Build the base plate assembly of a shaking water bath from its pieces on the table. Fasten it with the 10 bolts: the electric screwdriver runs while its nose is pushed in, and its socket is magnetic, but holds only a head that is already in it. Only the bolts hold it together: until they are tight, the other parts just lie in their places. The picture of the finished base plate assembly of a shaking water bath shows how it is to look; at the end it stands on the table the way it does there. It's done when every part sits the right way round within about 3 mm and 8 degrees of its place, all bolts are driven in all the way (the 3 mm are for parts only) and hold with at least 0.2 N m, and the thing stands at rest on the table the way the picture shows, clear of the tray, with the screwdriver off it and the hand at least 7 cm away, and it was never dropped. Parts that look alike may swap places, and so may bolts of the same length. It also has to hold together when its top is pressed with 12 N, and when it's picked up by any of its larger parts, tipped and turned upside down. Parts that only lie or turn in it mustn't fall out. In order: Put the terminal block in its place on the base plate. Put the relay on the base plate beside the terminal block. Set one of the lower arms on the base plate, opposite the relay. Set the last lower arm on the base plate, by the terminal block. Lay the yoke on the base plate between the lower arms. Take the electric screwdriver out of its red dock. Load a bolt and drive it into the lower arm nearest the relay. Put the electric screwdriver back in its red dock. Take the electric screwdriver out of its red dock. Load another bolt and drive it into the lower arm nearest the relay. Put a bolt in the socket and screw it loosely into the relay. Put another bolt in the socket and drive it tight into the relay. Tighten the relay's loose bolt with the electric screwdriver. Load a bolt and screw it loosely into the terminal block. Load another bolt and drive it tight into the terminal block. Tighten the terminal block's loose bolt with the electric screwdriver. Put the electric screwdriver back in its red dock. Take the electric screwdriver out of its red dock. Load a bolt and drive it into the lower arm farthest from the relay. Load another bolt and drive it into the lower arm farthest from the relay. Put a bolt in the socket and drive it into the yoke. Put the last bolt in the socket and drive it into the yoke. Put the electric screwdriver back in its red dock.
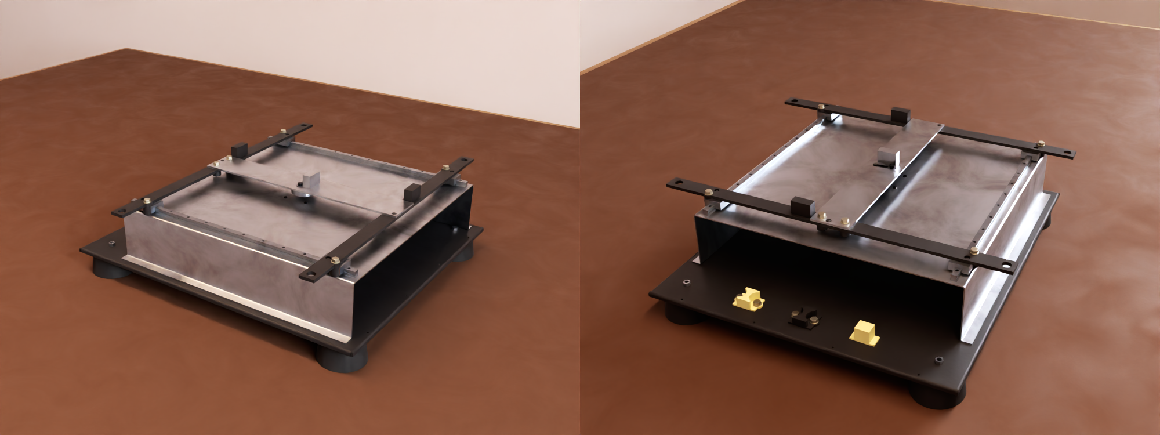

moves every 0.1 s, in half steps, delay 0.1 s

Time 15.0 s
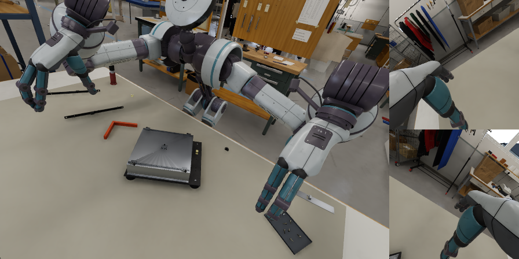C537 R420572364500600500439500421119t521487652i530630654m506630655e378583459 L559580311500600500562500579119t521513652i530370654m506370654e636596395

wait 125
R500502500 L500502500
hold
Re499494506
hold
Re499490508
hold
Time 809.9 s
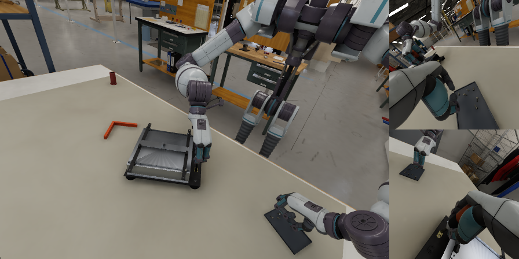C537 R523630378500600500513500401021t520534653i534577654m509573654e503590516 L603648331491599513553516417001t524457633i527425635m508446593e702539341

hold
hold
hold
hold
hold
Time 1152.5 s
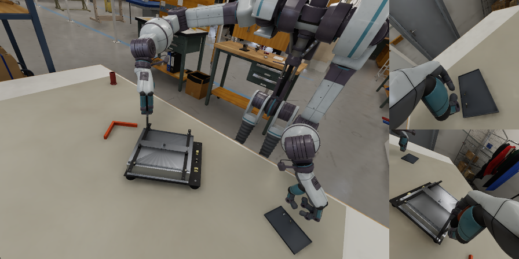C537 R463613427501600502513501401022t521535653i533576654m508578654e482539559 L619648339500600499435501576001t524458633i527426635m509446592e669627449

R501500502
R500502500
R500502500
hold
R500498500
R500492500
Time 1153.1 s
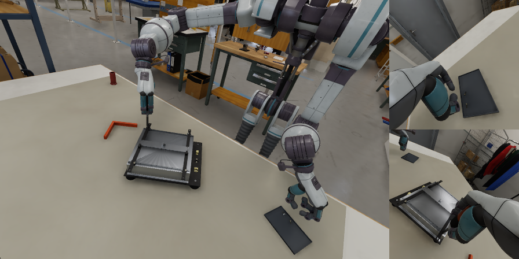C537 R463613427501600502513502401022t521535653i533576654m508578654e482539559 L620648339500600499435501576001t524458633i527426635m509446592e669627449

hold
hold
hold
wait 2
R500496500
R500494500
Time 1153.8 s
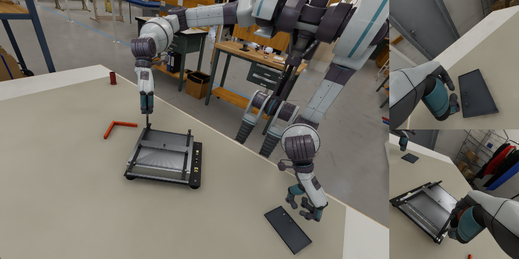C537 R463612427501600502513502401022t521535653i533576654m508578654e482539559 L619648339500600499435501576001t524458633i527426635m509446592e669627449

R500496500
hold
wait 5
R500500500
hold
hold
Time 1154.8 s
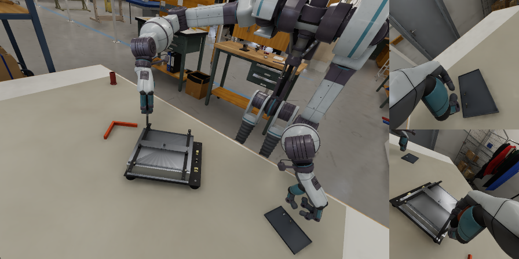C537 R463612427501600502513502401022t521535653i533576654m508578654e482539559 L619648339500600499435501576001t524458633i527426635m509446592e669627449

hold
hold
hold
hold
R501500502
hold
hold
R500498500
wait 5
R500500500
hold
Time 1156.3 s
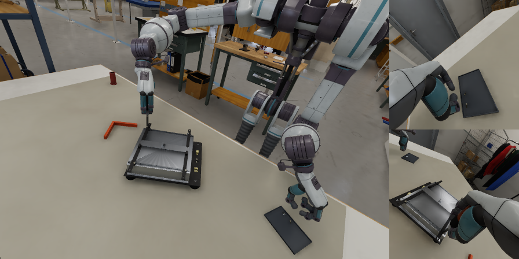C537 R463613427501600502513502401022t521535653i533576654m508578654e482539559 L619648339500600499435501576001t524458633i527426635m509446592e669627449

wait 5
R500500500
hold
hold
R500502500
R500504500
hold
R500506503
R500506500
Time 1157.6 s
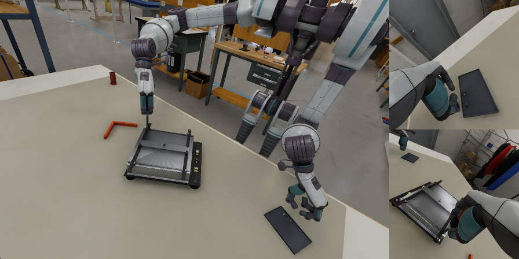C537 R463613427501600502513502401022t521535653i533576654m508578654e482539559 L620648339500600499435501576001t524458633i527426635m509446592e669627450

R500506500
R500508500
hold
hold
hold
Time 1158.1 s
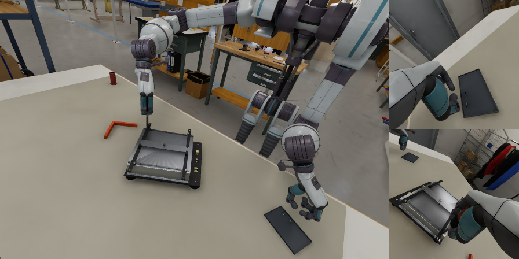C537 R463614427501600502513502401022t521535653i533576654m508578654e482539559 L620649339500600499435501576001t524458633i527426635m509446592e669627450

hold
hold
R500506500
hold
hold
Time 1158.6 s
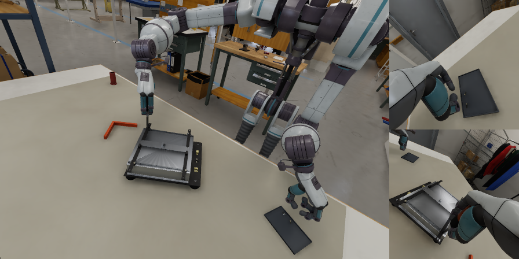C537 R463614426501600502513502401022t521535653i533576654m508578654e482539559 L620648339500600499435501576001t524458633i527426635m509446592e669627450

hold
hold
R500506500
hold
R501508502
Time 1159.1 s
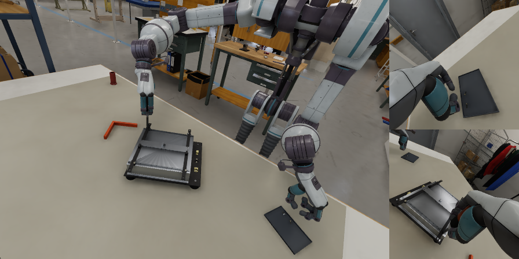C537 R463614426501600502513502401022t521535653i533576654m508578654e482539559 L620648339500600499435501576001t524458633i527426635m509446592e669627450

hold
R500506500
hold
hold
R498506501
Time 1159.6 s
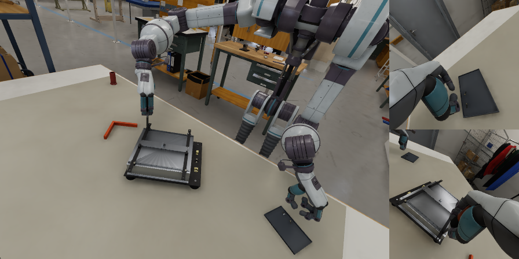C537 R463614426501600502513502401022t520535653i533576654m508578654e482539559 L620648339500600499435501576001t524458633i527426635m509446592e669627450

hold
hold
R500508500
hold
hold
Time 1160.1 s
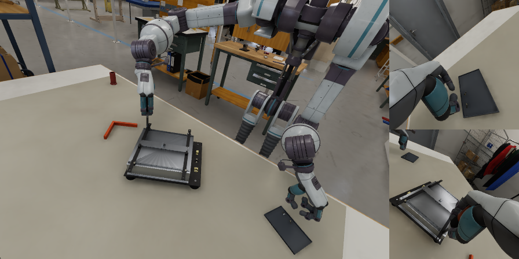C537 R463615426501600502513502401022t520535653i533576654m508578654e482540559 L620648339500600499435501576001t524458633i527426635m509446592e669627449

R501506502
hold
hold
R498506501
R498508501
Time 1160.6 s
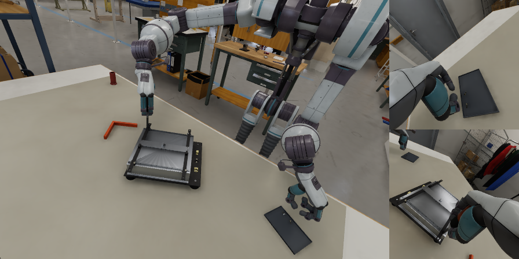C537 R463615427501600502513502401022t520535653i533576654m508578654e482540559 L620648339500600499435501576001t524458633i527426635m509446592e669627449

hold
hold
hold
hold
R500508500
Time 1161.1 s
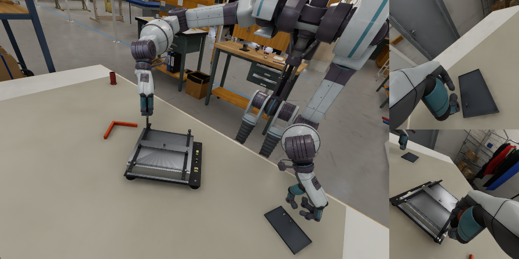C537 R463615427501600502513502401022t520535653i533576654m508578654e482540559 L620648339500600499435501576001t524458633i527426635m509446592e669627449

hold
Rt506525492
Rt511526493i499494498m500485495
Rm500486495
Ri498491497
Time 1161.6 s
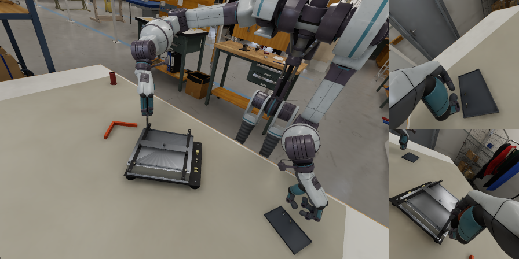C537 R463615426501600502513502401022t519535653i533575654m508579654e482540559 L620648339500600499435501576001t524458633i527426635m509446592e669627449

Rt504526492
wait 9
Rt504526492
hold
hold
hold
hold
hold
hold
hold
Rt505526492
hold
hold
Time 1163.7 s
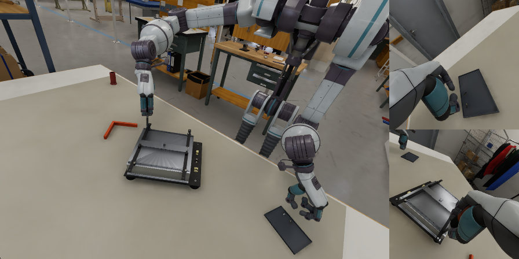C537 R463615427501600502513502401022t520535653i533576654m508579654e482540559 L620648339500600499435501576001t524458633i527426635m509446592e669627449

Rt504526492
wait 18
Rt503526492
hold
hold
hold
hold
hold
hold
hold
hold
Ri499490497
R501506502 L496500495500498500500
R501502502 L490506488497494500500
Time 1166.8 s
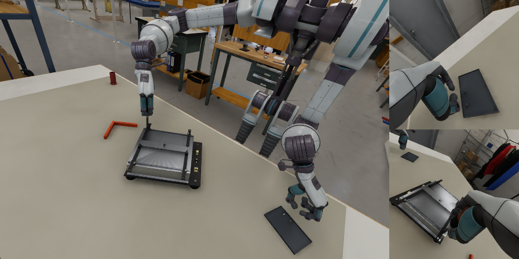C537 R463615426501600502513502401022t521535653i534576654m508578654e482540559 L620648339500600499435501576001t524458633i527426635m509446592e669627449

R501498502 L487522480496488498500e488498479
R501496502 L483540475496482495500e499498460
R503492500 L485546478496482495500
R502480499 L492540486497488497500e492498486
R501470502 L497528497
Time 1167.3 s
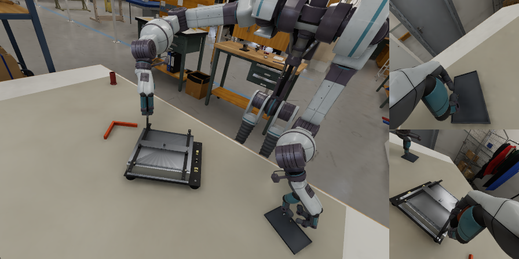C537 R463614427501600502513502401022t521535653i534576654m508578654e482539559 L616656333503600496427505568001t525458633i527426635m509446592e666626443

R503470503 L500514500
R501482502 L503510503
R500490500 L501508502
hold
hold
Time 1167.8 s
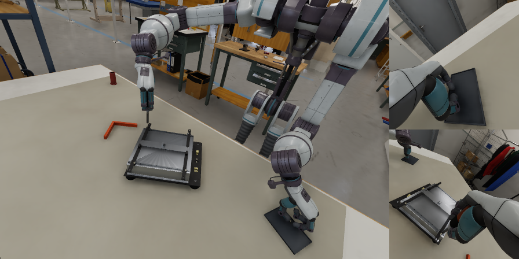C537 R463608427501600502513502401022t522535653i534576654m509578654e482537560 L616660333503600495425505566001t525458633i527426635m509446592e666626443

hold
hold
hold
L500502500
L501504502
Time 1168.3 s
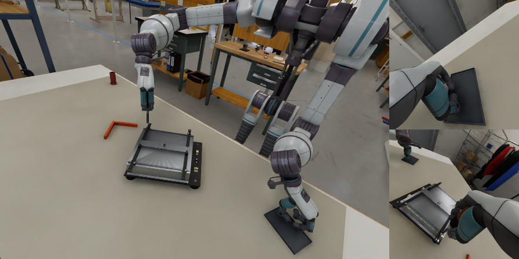C537 R463608427501600502513502401022t522535653i534576654m509578654e482537560 L616660333503600495425505566001t525458633i527426635m509446592e666626443

L503504503502500499500
L503504503
L501504502
L500506500
hold
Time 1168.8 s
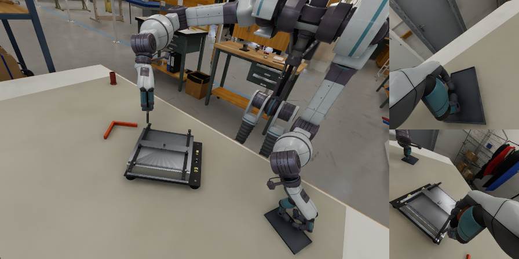C537 R463609427501600502513502401022t522535653i534576654m509578654e482537560 L616661333504600496425505566001t525458633i527426635m509446592e666626443

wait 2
L503502500
hold
Lt499501500
L500502500t499499500i500501500
Lt499495500i500504500
hold
Lt500496500i500505500
Lt500497500i500504500
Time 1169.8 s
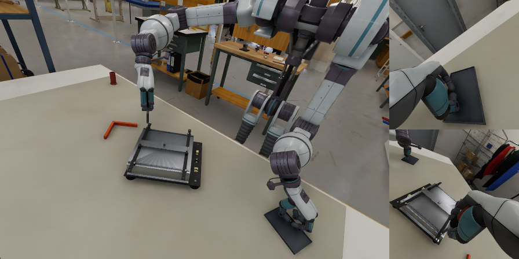C537 R463609427501600502513502401022t522535653i534576654m509578654e482537560 L616661333504600496425505566000t524454633i527429635m509446592e666626443

Lt500497500i500504500
Lt500497500i500504500
Lt501501500i500500501
Lt501498499i501502499m500500499
L500498500t501497498i501503498m500501496
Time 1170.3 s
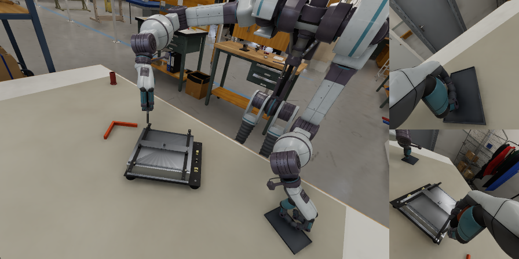C537 R463609427501600502513502401022t522535653i534576654m509578654e482537560 L616661333504600496425505566000t524451633i528433635m509446592e666626443

L500490500
L500480500i500503499m500500496
L500472500m500500496
L500472500m500500496
L500476500m500500496
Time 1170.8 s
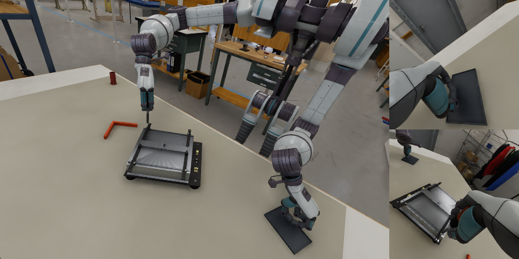C537 R463609427501600502513502401022t522535653i534576654m509578654e482537560 L616658333503600496425505566000t524450633i528434635m509446587e665626443

L500486500m500500497
Lm500499497
hold
Lm500499498
Lm500499499
hold
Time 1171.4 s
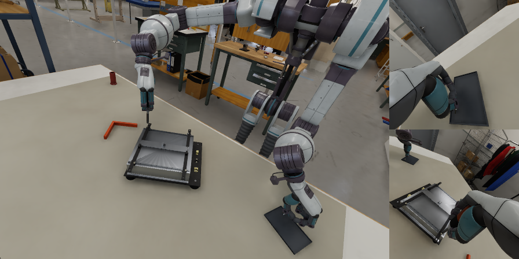C537 R463609427501600502513502401022t522535653i534576654m509578654e482537560 L616654333504600496425505566000t524450633i528435635m509445581e665626442

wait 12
R502498499
R509496492500498500500 L497496503499504496500
R522492485500494500500 L493490503497510487500
R541486475500490500500 L491486505497518480500
R556482465500488500500 L491482505494522477500e531500481
R573478454500484500500 L491482505493524475500
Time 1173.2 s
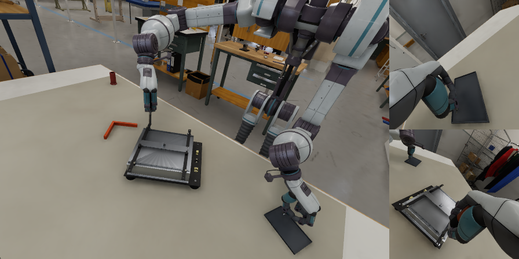C537 R468607424501600502517502401022t522535653i534576654m509578654e482539558 L615652334512599494431513572000t524450633i528435635m509445581e666626441

R584476448500482500500 L489482506494524474500
R587476445500480500500 L487482506494524474500
R587478445500480500500e492522442 L487482506494524474500
R588478447500480500500 L487482506494524474500
R587476448500480497500 L489482506493524475500
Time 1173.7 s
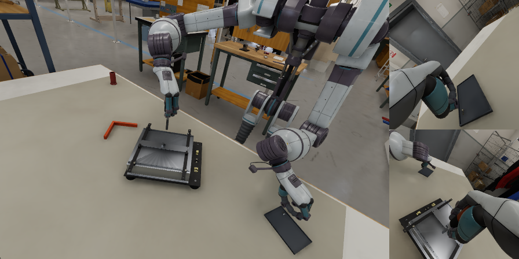C537 R490602410500600502533502406022t522535653i534576654m509578654e480545545 L613647335534592482455532583000t524450633i528435635m509445581e674626435

R587474448500480497500 L491484508493526475500
R588476447500480500500 L491486508494526474500
R591478447500480500500e501518422 L489484506494524474500
R590478446500480500500 L489484506494524474500
R590474446499480498500 L491484508494524474500e533492474
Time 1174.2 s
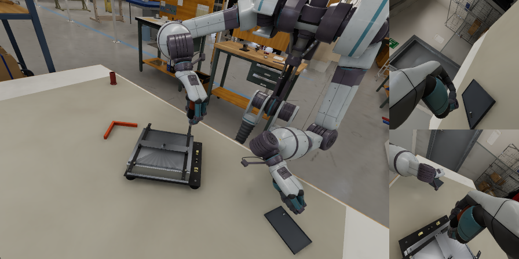C537 R514596395500600503551502414022t522535653i534576654m509578654e479552525 L610642336550580466486546588000t524450633i528435635m509445581e682624430

R591478447499480498500 L492486509494524474500
R588476447500480500500 L491482505493524475500
R588472447500480500500 L491480505493524475500
R588474447500480500500e520502407 L493484508494524474500
R588478450500480500500 L493486508494524474500
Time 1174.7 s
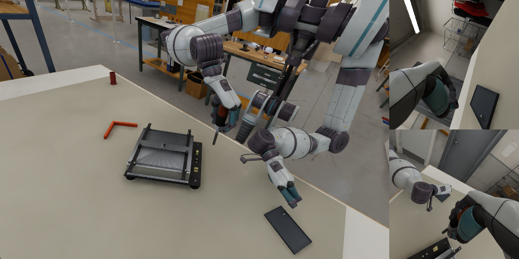C537 R539590380500600503566502425022t522535653i534576654m509578654e482556500 L608636337558563449518551584000t524450633i528435635m509445581e691622424

R588476447499480498500 L493484508493524475500
R591480447499480498500 L493488508494524474500
R590474446499480498500 L494484505494524474500
R589472444500480500500 L494482505493524475500e541480467
R590472446500480500500 L495484507494526474500
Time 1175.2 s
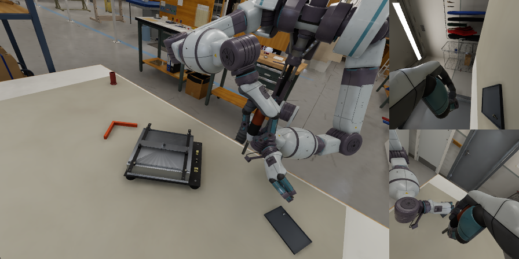C537 R563584366500600502580502439022t522535653i534576654m509578654e491557474 L606631339559544432549547573000t524450633i528435635m509445581e700618418

R593472446500480500500e548482403 L494484505494524474500
R593472446498480501500 L494482505493524475500
R591474447497480500500 L495484507494524474500
R588476450499482498500 L495484507494524474500
R582478452500482500500 L495482507494524477500
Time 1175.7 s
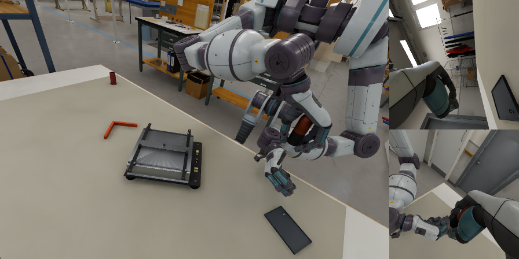C537 R588577350499600503590502456022t522535653i534576654m509578654e505553448 L604626340550526417575535556000t524450633i528435635m509445581e711612409

R562504463500486500500 L497484505495522478500
R537532476497492500500 L498488504496518483500
R514542489497496500500 L497494503497510490500
R499532498t502525492 L497496503499504496500
R497518503
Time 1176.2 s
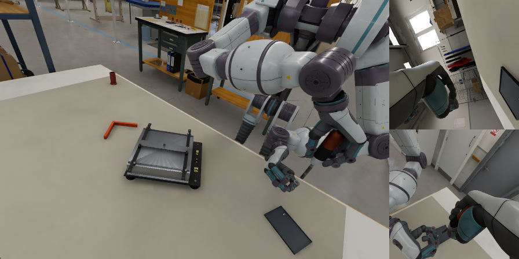C537 R602580341498600503594502466022t522535653i534576654m509578654e517553435 L602622341538514409588523541000t524450633i528435635m509445581e718607403

R500508503
L502500499
hold
hold
hold
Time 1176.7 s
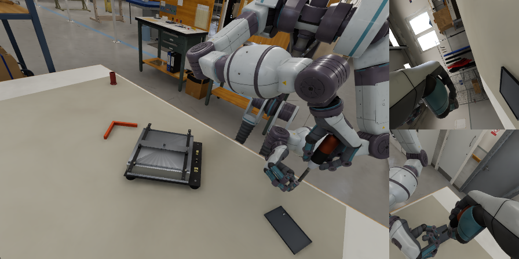C537 R602584342498600502594502466022t522535653i534576654m509578654e517555436 L602622341538514408589522540000t524450633i528435635m509445581e719606403

hold
hold
hold
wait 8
R498502501
R498514501
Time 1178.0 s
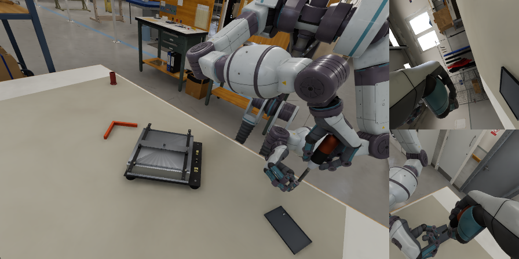C537 R602584342499600502594502466022t522535653i534576654m509578654e517555436 L602622341538514408589522540000t524450633i528435635m509445581e719606403

R500524503e499508506
R498530501
R498528501
R498524501
R500514500
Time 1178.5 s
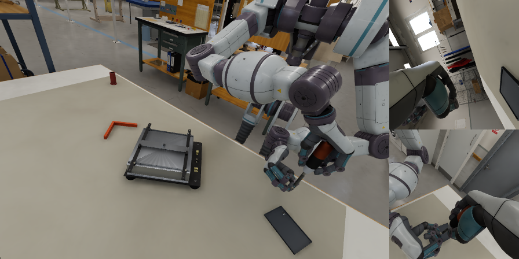C537 R602591342499600502594502466022t522535653i534576654m509578654e517558438 L602622341538514408589522540000t524450633i528435635m509445581e719606403

R501506502
hold
R501502502
hold
R500502500
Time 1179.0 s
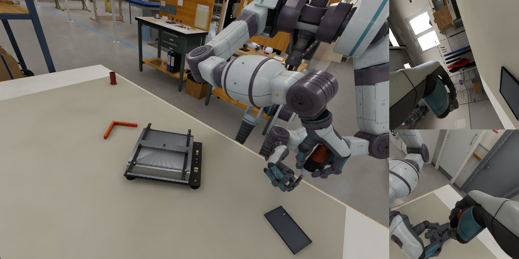C537 R602593342498600502594502466022t522535653i534576654m509578654e517559439 L602622341538514408589523540000t524450633i528435635m509445581e719606403

R500502500t501525492
R500504500
Lt500498499
hold
hold
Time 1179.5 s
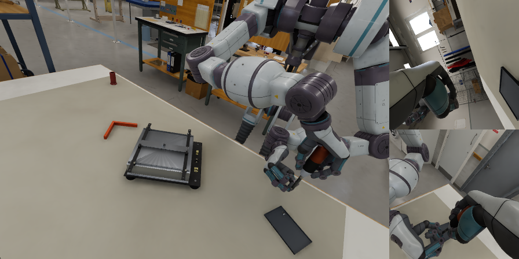C537 R602594342499600502594502466022t521535653i534576654m509578654e517560439 L602622341538514408589522540000t524451633i528435635m509445581e719606403

hold
Lt500497499
hold
R501500502500502500500
R500498503500510500500
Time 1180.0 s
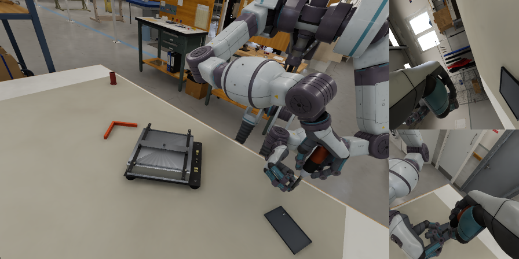C537 R602594342499600502594502466022t521535653i534576654m509578654e517560439 L602622341538514408589522540000t524450633i528435635m509445581e719606403

R498498501500520500500
R500498500499524498500
R501498502499524498500
R501498502500524500500
R500498500500524500500
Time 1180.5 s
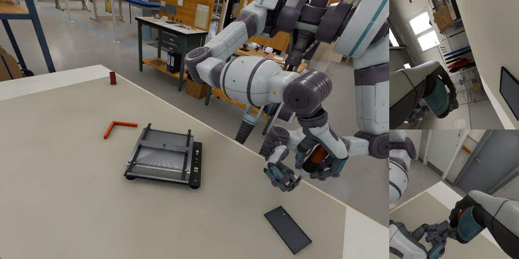C537 R602594342500600502586502449022t521535653i534576654m509578654e515562442 L602622341538514408589522540000t524450633i528435635m509445581e719606403

R500498500500524500500
R498498501500524500500
R500498503500524500500i497490496
R500498500500524500500
R500498500498524501500
